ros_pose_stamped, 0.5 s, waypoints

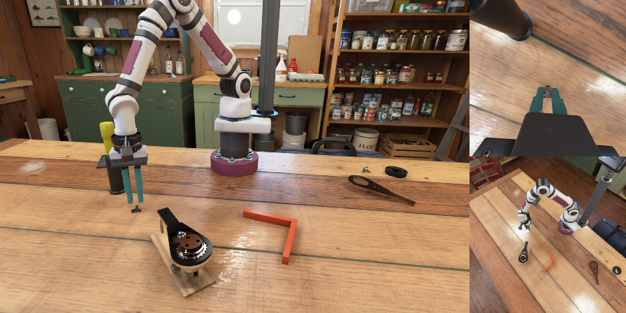R 300 -225 32, 0 -1 -100, -36 93 -1, 14. Camera 861 99 395, -92 -10 -38, -12 99 1
pose: {position: {x: 0.2997, y: -0.2247, z: 0.0317}, orientation: {x: -0.184, y: 0.983, z: -0.004, w: 0.001}}
gripper: {position: 0.0138}

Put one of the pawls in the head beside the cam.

pose: {position: {x: 0.2984, y: -0.2250, z: 0.0140}, orientation: {x: -0.185, y: 0.983, z: -0.003, w: 0.001}}
